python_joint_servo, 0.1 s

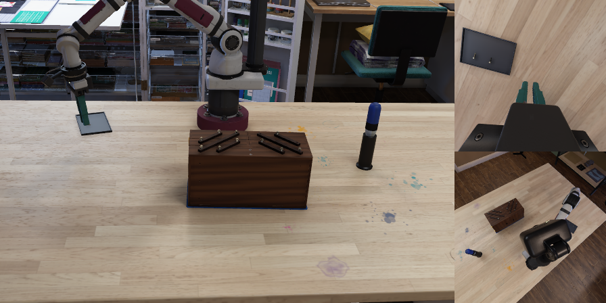R joints 70 46 82 -20 69 156, 146 -424 84, -6 10 -99, 90 44 -1, 10. Camera 1669 -161 808, -87 9 -48, 8 100 4
arm.servo_j([1.228, 0.811, 1.424, -0.346, 1.201, 2.717])
arm.gripper.move(0.010)

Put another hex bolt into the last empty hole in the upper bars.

arm.servo_j([1.339, 0.825, 1.457, -0.344, 1.155, 2.722])
